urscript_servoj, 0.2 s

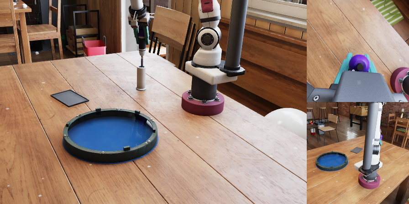R joints 45 5 124 -51 66 91, 133 -284 218, -31 -33 -89, -73 69 1, 30. Camera 787 1018 585, -44 -80 -41, -88 47 3
servoj([0.7777, 0.0874, 2.1571, -0.8832, 1.1435, 1.5850])
rq_move(159)

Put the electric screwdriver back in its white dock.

servoj([0.7791, 0.1471, 2.2139, -0.8910, 1.0207, 1.7019])
rq_move(255)
